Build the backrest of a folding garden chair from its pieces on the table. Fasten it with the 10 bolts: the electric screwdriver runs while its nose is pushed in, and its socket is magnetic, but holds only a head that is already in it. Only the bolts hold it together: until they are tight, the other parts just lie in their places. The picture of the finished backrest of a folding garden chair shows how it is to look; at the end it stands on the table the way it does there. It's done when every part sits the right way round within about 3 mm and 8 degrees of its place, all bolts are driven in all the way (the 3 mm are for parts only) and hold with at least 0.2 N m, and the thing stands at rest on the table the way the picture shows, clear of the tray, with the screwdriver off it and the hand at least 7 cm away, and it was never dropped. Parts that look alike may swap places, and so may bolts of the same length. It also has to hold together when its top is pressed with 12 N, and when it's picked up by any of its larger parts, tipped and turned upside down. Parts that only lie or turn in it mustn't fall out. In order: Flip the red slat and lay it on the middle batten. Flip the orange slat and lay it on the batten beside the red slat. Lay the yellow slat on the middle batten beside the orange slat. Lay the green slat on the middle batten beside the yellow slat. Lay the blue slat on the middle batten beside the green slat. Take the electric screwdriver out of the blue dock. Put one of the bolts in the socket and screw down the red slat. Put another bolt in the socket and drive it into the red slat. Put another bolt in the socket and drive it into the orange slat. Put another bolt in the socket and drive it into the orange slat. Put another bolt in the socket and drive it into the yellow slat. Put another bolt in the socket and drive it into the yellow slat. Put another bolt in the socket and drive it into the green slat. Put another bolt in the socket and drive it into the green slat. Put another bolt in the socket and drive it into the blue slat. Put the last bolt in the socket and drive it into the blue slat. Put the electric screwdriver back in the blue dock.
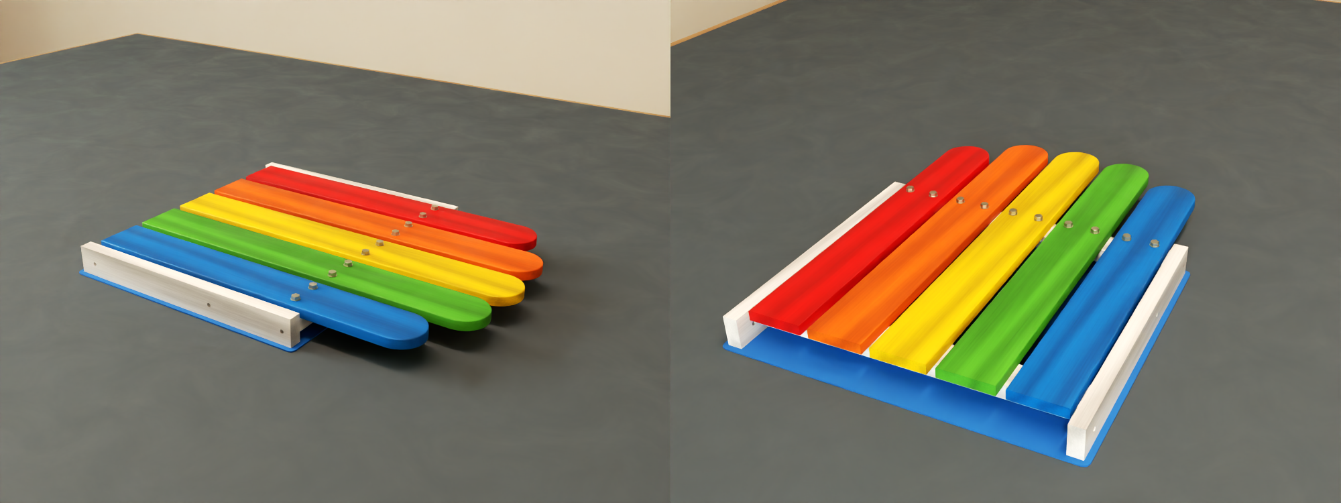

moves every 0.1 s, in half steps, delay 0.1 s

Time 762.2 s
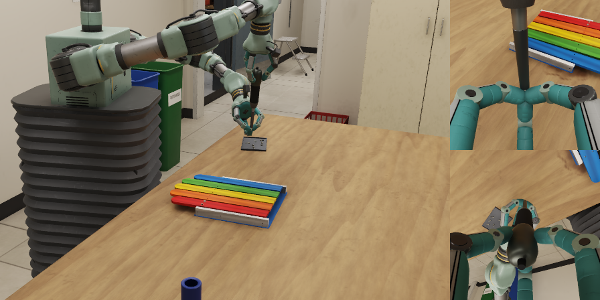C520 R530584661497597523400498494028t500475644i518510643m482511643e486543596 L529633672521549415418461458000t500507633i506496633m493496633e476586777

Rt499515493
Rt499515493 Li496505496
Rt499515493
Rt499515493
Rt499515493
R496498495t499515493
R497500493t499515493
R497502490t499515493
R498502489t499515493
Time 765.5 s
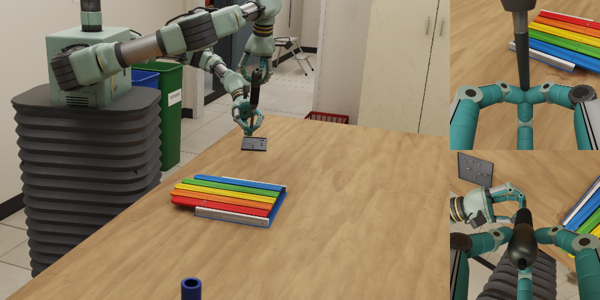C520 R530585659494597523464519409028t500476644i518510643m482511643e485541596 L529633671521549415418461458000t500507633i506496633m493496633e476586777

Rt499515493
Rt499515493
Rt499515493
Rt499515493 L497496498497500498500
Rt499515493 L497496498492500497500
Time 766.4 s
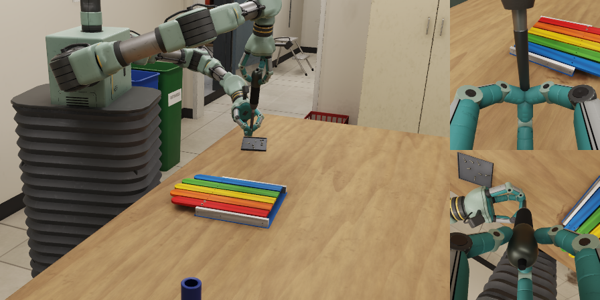C520 R530585659494597523464519409028t500476644i518510643m482511643e484539596 L529633671522541411417460461000t500507633i506496634m493496633e473594778

Rt499515493 L498496499485500497500t500497498
Rt499515493 L498498499
Rt499515493 L497504498497500498500
Rt499515493 L496512499
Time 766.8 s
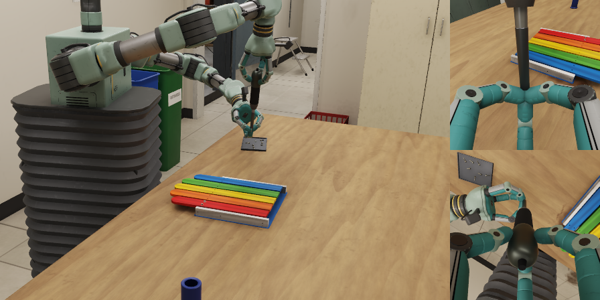C520 R530585660494597523464519409028t500476644i518510643m482511643e484539596 L529633671522533408416458464000t500507633i506496634m493496633e470600778

R497496498t499515493 L495522504502500501500
Rt499515493 L494530508504500501500
Rt499515493 L494530508506500502500
Rt499515493 L494524508i497501497m503501498
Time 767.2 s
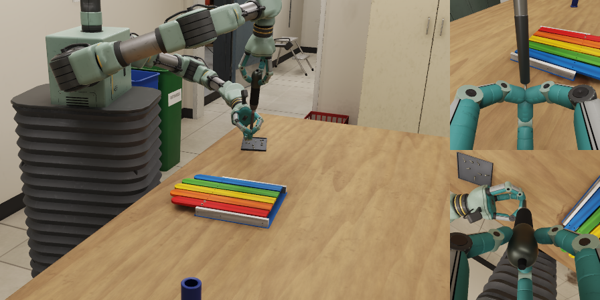C520 R530585660494597523464519409028t500475644i518510643m482511643e484539596 L528637672522534409416459464000t500507633i506497634m493496633e469602778

Rt499515493 L497512505
Rt499515493 Lt500498499
Rt499515493 Lt500498499i497501498
Rt499515493
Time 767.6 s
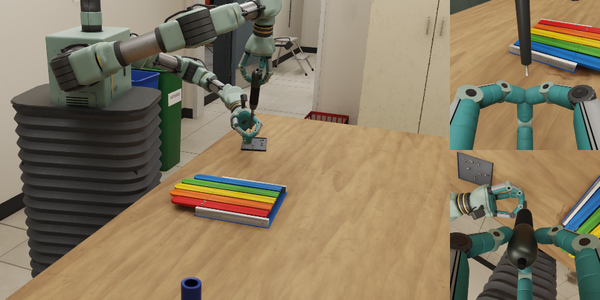C520 R530585660494597523464519409028t500476644i518510643m482511643e484539597 L528640673522535409417459463000t500507633i506497633m493496633e469603778

Rt499515493
Rt499515493
Rt499515493
Rt499515493
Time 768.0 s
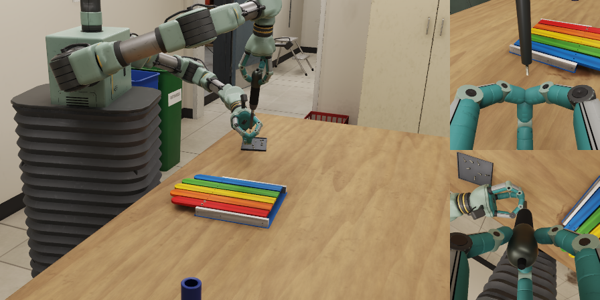C520 R530585660494597523464519409028t500476644i518510643m482511643e484539597 L528640673522535409417459463000t500507633i506497633m493496633e469603778

Rt499514493
Rt499514493 L497498498
Rt499515493
Rt499515493
Rt499515493
Rt499515493i487493493
Rt499515493
Rt499515493
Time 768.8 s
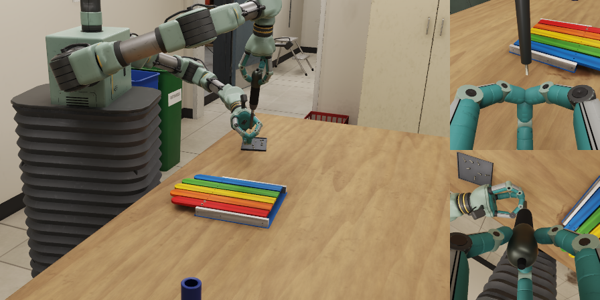C520 R530585660494597523464519409028t500475644i518510643m482511643e484539597 L528640673522535409417459463000t500507633i506497633m493496633e469603778

Rt499515493
Rt499515493
Rt499515493
Rt499515493
Rt499515493
Rt499515493
Rt499515493
Rt499515493
Rt499515493
Rt499515493
Rt499515493
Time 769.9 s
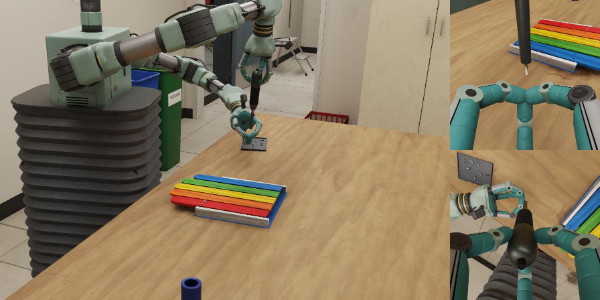C520 R530585660494597523464519409028t500475644i518510643m482511643e484539597 L528640673522535409417459463000t500507633i506497633m493496633e469603778

Rt499515493
Rt499515493
Rt499515493
Rt499515493
Rt499515493
Rt499515493
Rt499515493
Rt499515493
Rt499515493
Rt499515493
Rt499515493
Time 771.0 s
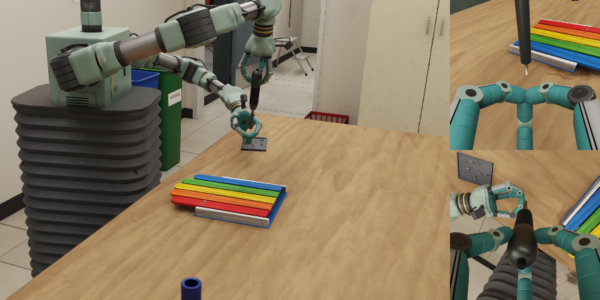C520 R530585660494597523464519409028t500475644i518510643m482511643e484539597 L528640673522535409417459463000t500507633i506497633m493496633e469603778

Rt499515493 L496494502t500495497i493503495m507504496
Rt499515493 L496494509t500491493i487507489m512507490
R491496491t499515493 L491490516500500503500t500492494i489506490m511506491
R487496481t499515493 L487488515501500508500t500498497i495502495m505503496
R479494461t499515493 L482482502502500521500t500506500i504497499m496498500
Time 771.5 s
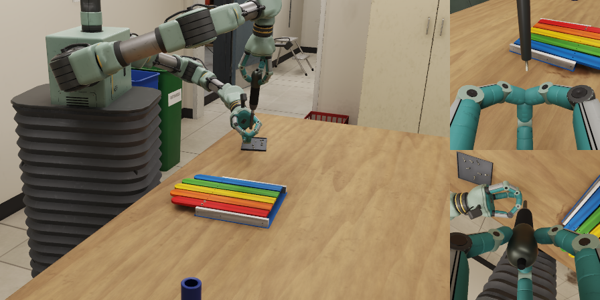C520 R530585659494597523464519409028t500475644i518510643m482511643e484539595 L527639676522536409417457463000t500506632i505497633m494496632e467602780

R469494441498500499500t499515493 L477478481502500536500t500510501i508495500m493496501
R458494418t499515493 L472474453503498551500t500508501e547452475
R448496401497500500500t499515493 L470472422505496565500t500509501i509495501m492495501
R443498391497500500500t499515493 L469470399508494575500
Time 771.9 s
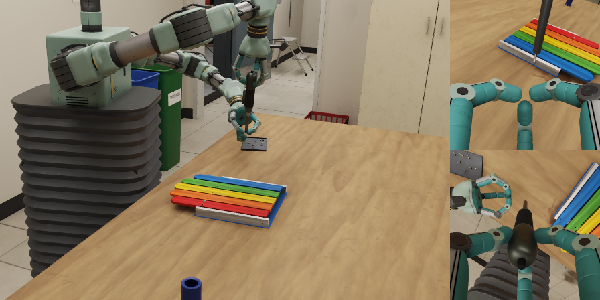C520 R524585646495597522464518408028t500475644i518510643m482511643e480538580 L523636669512542410433437462015t500516633i513493632m487492633e474594777

R444502386496500499500t499515493 L466476385511494581500t500508500i508495500m492496500
R444508386t499515493 L466482382516492585500i505497500
R445514387496498499500t499515493 L467488381519490584500t500508500i507495500m492496500
R445520387496498499500t499515493 L469494382524486583500t500505500i504497500m495497500e578456374
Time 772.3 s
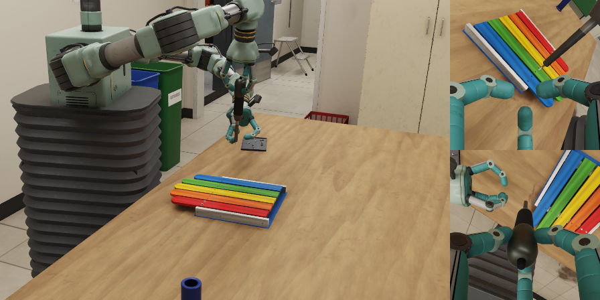C520 R514587626496598520465517408028t500475644i518510643m482510643e472539560 L517633649491550414474416453032t500524633i521488633m479488633e489585760

R444526386496498499500t499515493 L469498382528486581500t500508501i508496501m493495501
R441532387496500499500t499515493 L467502384532484579500t500505500i505498500m496497500
R442536388496500499500t499515493 L466506382533484578500t500505501i505498501m496497501
R445542395t499515493 L464512386537484573500
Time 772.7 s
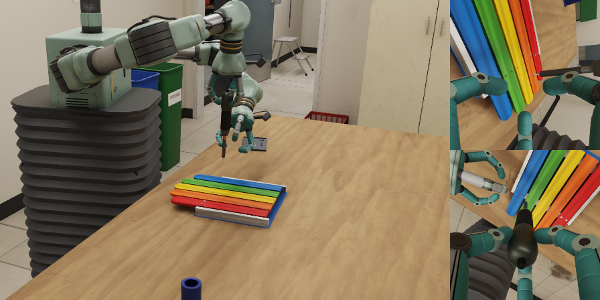C520 R506592608496598517465515407028t500475644i518510643m482510643e463542547 L512634631474556421515422440046t500531633i527485633m474484633e498580742

R450546401496500499500t499515493 L464520391536484567500i501499501
R457544415t499515493 L465522401532486555500
R466540434t499514493 L467522412526488543500
R476536458498498499500t499515493 L468518431519492528500e495508401
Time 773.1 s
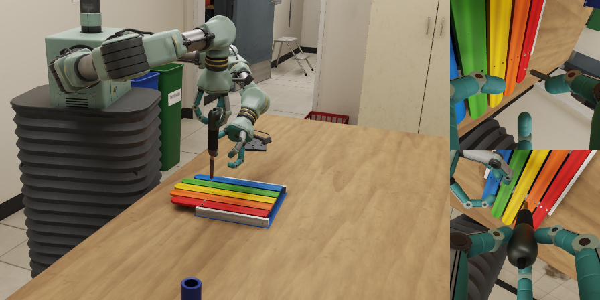C520 R497602588497599515465513407028t500475644i518510643m482510643e447550532 L505638609457558431550452428050t500533634i528484634m472483634e503579711

R485532480t499515493 L472514446513494516500
R492524494t499515494 L477510464
R494520501t499515494 L480508476
R496510502t499515493 L486502488
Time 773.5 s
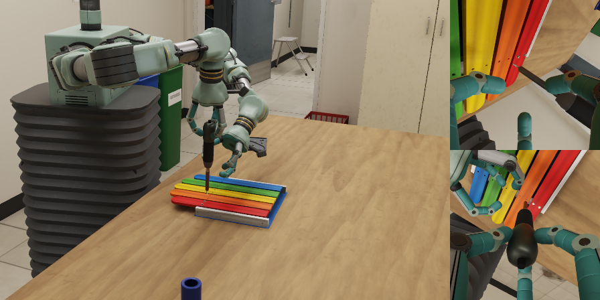C520 R495608585497599515466513407028t500475644i518510643m482510643e445552529 L500641601454559433555460427050t500533634i528484634m472483634e502580701

Rt499515493 L492498494
Rt499515493
Rt499515493
Rt499515493i488493493
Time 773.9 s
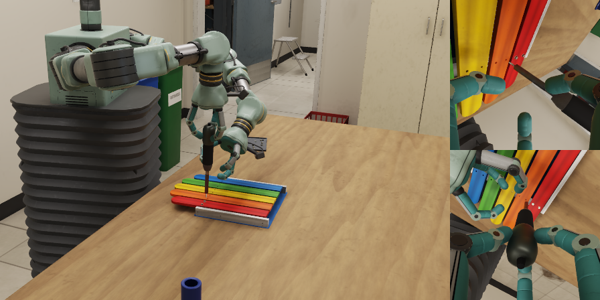C520 R495609585497599515466513407028t500475644i518510643m482510643e445553529 L500641600454559433555460427050t500533634i528484634m472483634e502580701

Rt499515493
Rt499515493
Rt499515493
Rt499515494m518487489
Rt499515493
Rt499515493
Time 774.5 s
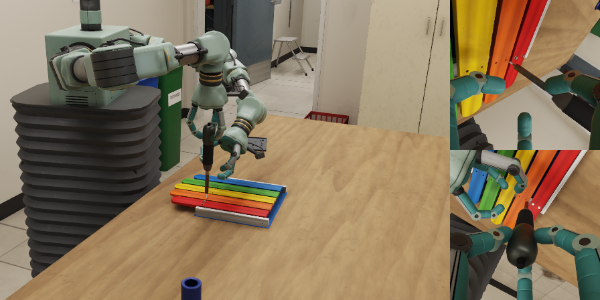C520 R495609585497599515466513407028t500475645i518510643m482510643e445553529 L500641600454559433555459427050t500533634i528484634m472483634e502580701

Rt499515493
Rt499515493
Rt499515493
Rt499515493
Rt499515493
Rt499515493
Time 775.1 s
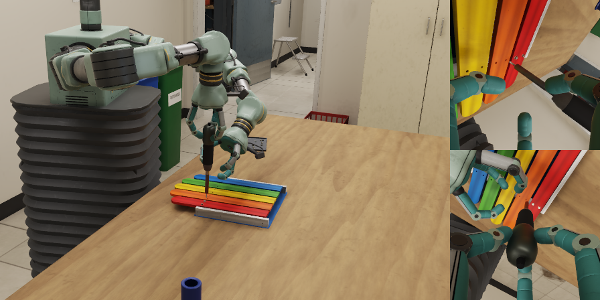C520 R495609585497599515466513407028t500475645i518510643m482510643e445553529 L500641600454559433555459427050t500533634i528484634m472483634e502580701

Rt499515493
Rt499515493i488493494
Rt499515493
Rt499515493
Rt499515493
Rt499515493
Rt499515493
Rt499515493
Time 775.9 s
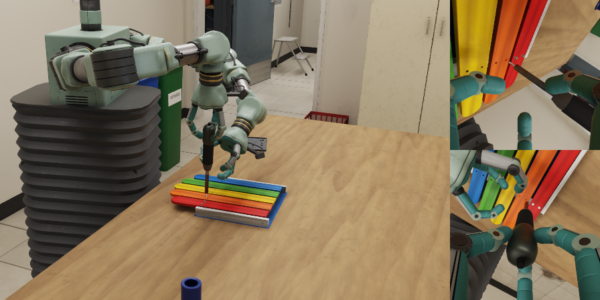C520 R495609585497599515466513407028t500475645i518510643m482510643e445553529 L500641600454559433555459427050t500533634i528484634m472483634e502580701

Rt499515493
Rt499515493
Rt499515493
Rt499515493
Rt499515493
Rt499515493
Rt499515493
Rt499515493
Rt499515493
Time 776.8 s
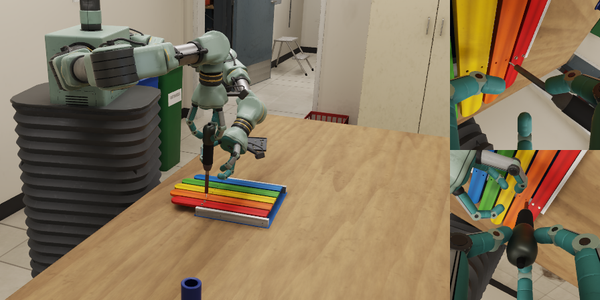C520 R495609585497599515466513407028t500475645i518510643m482510643e445553529 L500641600454559433555459427050t500533634i528484634m472483634e502580701

Rt499515493
Rt499515493
Rt499515493
Rt499515493
Rt499515493
Rt499515493
Rt499515493
Rt499515493
Rt499516493
Rt499516493
Rt499515493
Rt499515493m517487489
Rt499516493
Rt499516493
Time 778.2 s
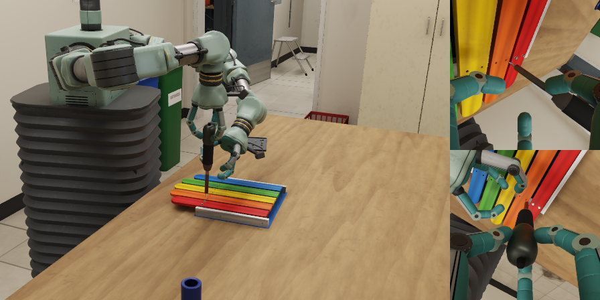C520 R495609585497599515466513407028t500475645i518510643m482510643e445553529 L500641600454559433555459427050t500533634i528484634m472483634e502580701

Rt499516493
Rt499515493i487494494
Rt499516493
Rt499516493
Rt499516492
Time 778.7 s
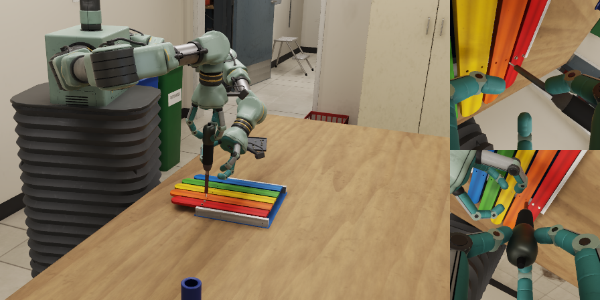C520 R495609585497599515466513407028t500475645i518510643m482510643e445553529 L500641600454559433555459427050t500533634i528484634m472483634e502580701

Rt499515492
Rt499515492
Rt499515493i487493493
Rt499515493
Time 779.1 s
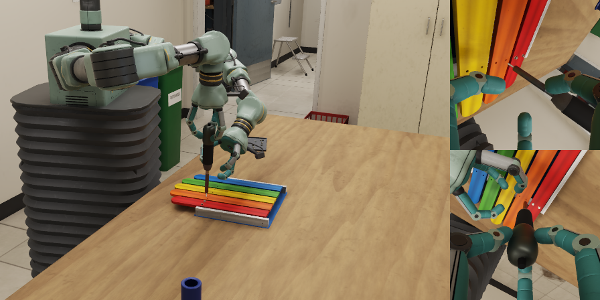C520 R495609585497599515466513407028t500475644i518510643m482510643e445553529 L500641600454559433555459427050t500533634i528484634m472483634e502580701

Rt499515493
Rt499515493
Rt499515493
Rt499515493
Rt499515493
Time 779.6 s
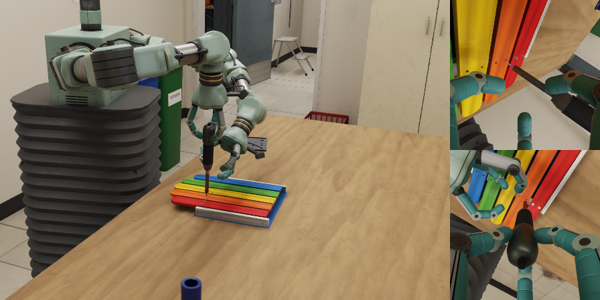C520 R495609585497599515466513407028t500475644i518510643m482510643e445553529 L500641600454559433555459427050t500533634i528484634m472483634e502580701

Rt499515493
Rt499515493
Rt499515493
Rt499515493
Rt499515493
Rt499515493
Rt499515493
Rt499515493
Rt499515493
Rt499515493
Rt499515493
Rt499515493
Rt499515493
Rt499515493
Rt499515493i487492493
Rt499515494
Rt499515494
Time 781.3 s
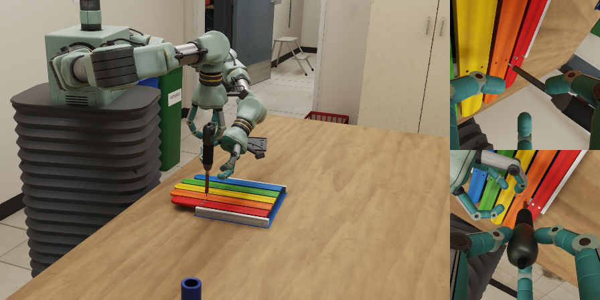C520 R495609585497599515466513407028t500475644i518510643m482510643e445553529 L500641600454559433555459427050t500533634i528484634m472483634e502580701

Rt499515493
Rt499515493i487493493
Rt499515493
Rt499515493
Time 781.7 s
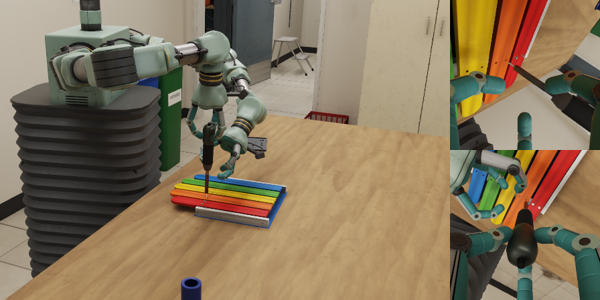C520 R495609585497599515466513407028t500475644i518510643m482510643e445553529 L500641600454559433555459427050t500533634i528484634m472483634e502580701

Rt499515493
Rt499515493
Rt499515493
Rt499515493
R500498503t499515493
R502500504t499515493
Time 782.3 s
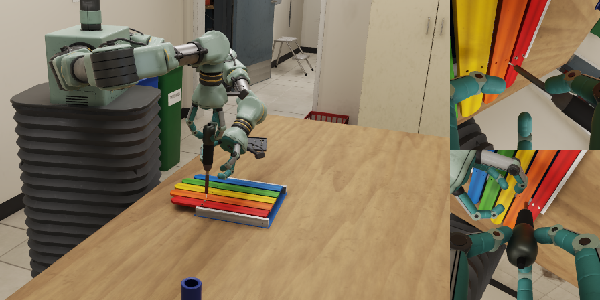C520 R495609585497599515466513407028t500475644i518510643m482510643e445553529 L500641600454559433555459427050t500533634i528484634m472483634e502580701

R502502504t499515493
R502504504t499515493
R499502504t499515493
Rt499515493
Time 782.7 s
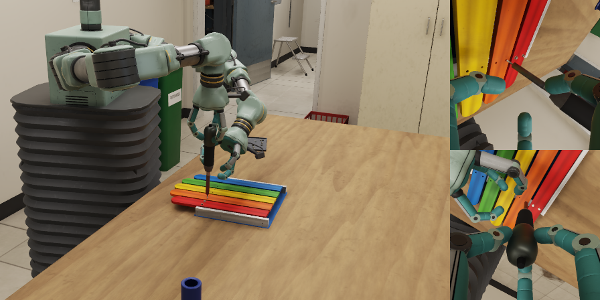C520 R496610586497599515466513407028t500475644i518510643m482510643e446553529 L500641600454559433555459427050t500533634i528484634m472483634e502580701

R498498503t499515493m517487490
Rt499515493
Rt499515493
Rt499515493
Rt499515493
Rt499515493
Rt499515493
Rt499515493
Rt499515493
Rt499515493
Rt499515493
Rt499515493
Rt499515493
Rt499515493
Rt499515493
Rt499515493
Rt499515493
Rt499515493
Rt499515493
Rt499515493
Rt499515493
Rt499515493
Rt499515493
Rt499515493
Rt499515493
Rt499515493
Rt499515493
R498498503t499515493
R498498506t499515493
R500498507t499515493
R502498511t499515493
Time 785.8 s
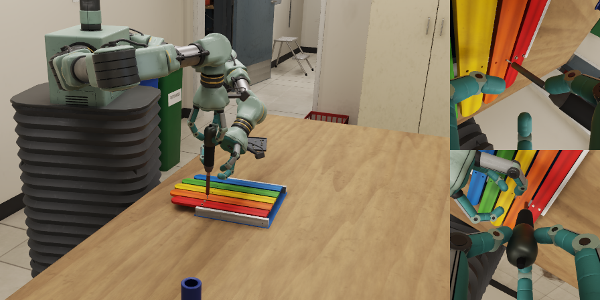C520 R496610586497599515466513407028t500475644i518510643m482510643e446553529 L500641600454559433555459427050t500533634i528484634m472483634e502580701

R502496511t499515493
R504496512t499516493
R502498511t499516493
R504498512t499516493
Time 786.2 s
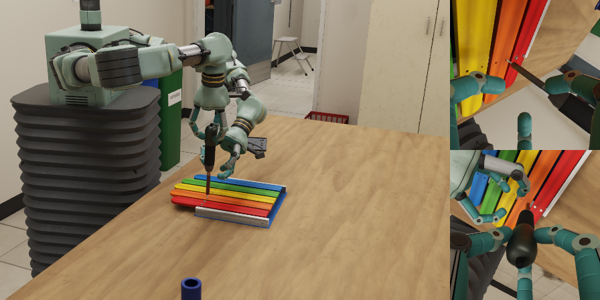C520 R497610588497599515466513407028t500475644i518510643m482510643e448553530 L500641600454559433555459427050t500533634i528484634m472483634e502580701

R502498511t499516493
R501496508t499516493
R497496508496502499500t499516492m516487490
R493498510494502498500t499516492
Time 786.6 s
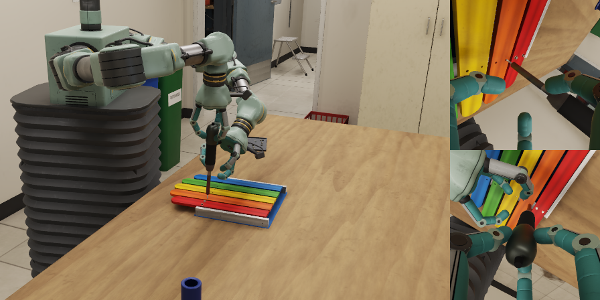C520 R497610589497599514466513407028t500475645i518509643m482510643e449553531 L500641600454559433555459427050t500533634i528484634m472483634e502580701

R488498516488500496500t499516492
R486496520486500495500t499516492
R486496520486500495500t499516492m517488490
R490498515488500496500t499516493
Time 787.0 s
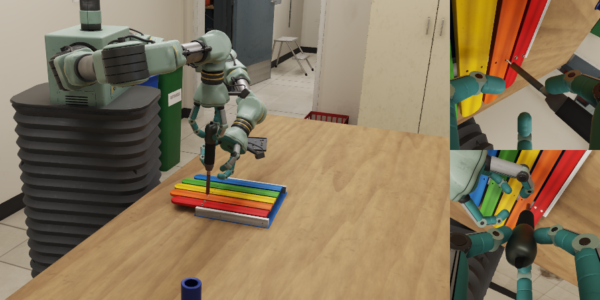C520 R496610591499600507466506406028t500475644i518509643m482510643e451550533 L500641600454559433555459427050t500533634i528484634m472483634e502580701

R491498509492500497500t499516493
Rt499516493
Rt499516493
Rt499516493
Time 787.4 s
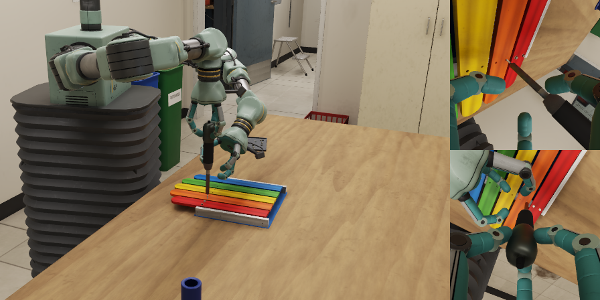C520 R494610592500600503466503406028t500475644i518510643m482510643e452549534 L500641600454559433555459427050t500533634i528484634m472483634e502580701

Rt499516493
Rt499516493
Rt499516493
Rt499516493e509528501
Rt499516493
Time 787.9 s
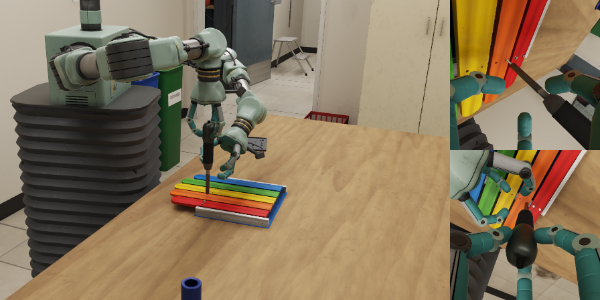C520 R495609592501600503466503406028t500475644i518510643m482510643e452550534 L500641600454559433555459427050t500533634i528484634m472483634e502580701

R498498503t499516493
Rt499516493
Rt499516493
Rt499516493
Rt499516493i488493494
